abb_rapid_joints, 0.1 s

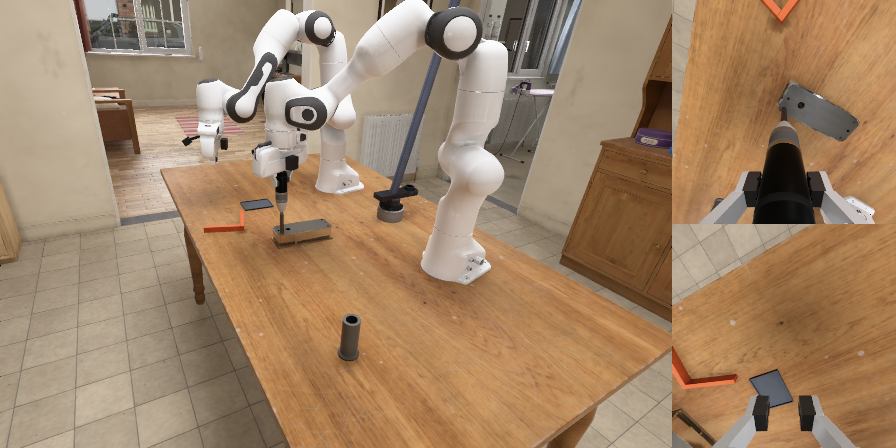R joints -10 7 6 137 -1 36 22, 561 -390 170, 1 0 -100, -42 -91 0, 24. L joints 24 3 14 131 -1 46 -25, 467 38 228, -1 0 -100, -90 -44 0, 37. Camera 879 1028 630, -47 -76 -45, -87 50 6
T_ROB_R: MoveAbsJ [-9.7,6.8,6.1,137.1,-1.2,35.7,22.4], vmax, fine, tool0;
T_ROB_R: g_MoveTo 24.0;
T_ROB_L: MoveAbsJ [24.1,3.4,14.3,130.9,-1.2,46.3,-24.9], vmax, fine, tool0;
T_ROB_L: g_MoveTo 37.0;

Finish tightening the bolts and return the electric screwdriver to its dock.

T_ROB_L: MoveAbsJ [24.1,3.9,14.3,131.3,-1.4,45.4,-24.7], vmax, fine, tool0;
T_ROB_L: g_MoveTo 27.1;
